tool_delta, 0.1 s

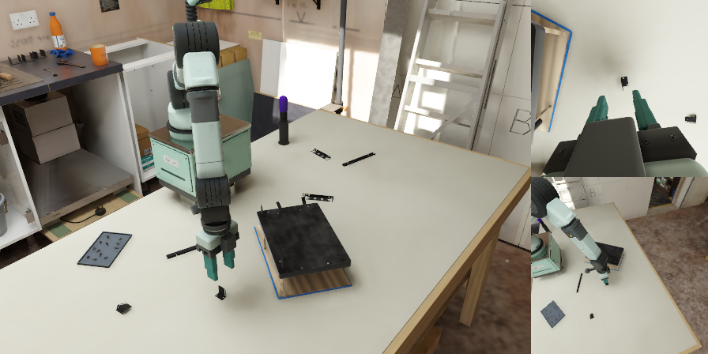R -133 757 878, 0 100 0, -65 0 -76, 46. Camera 838, -2 50 87, 100 3 0

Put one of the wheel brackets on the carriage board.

R501508519500501500500
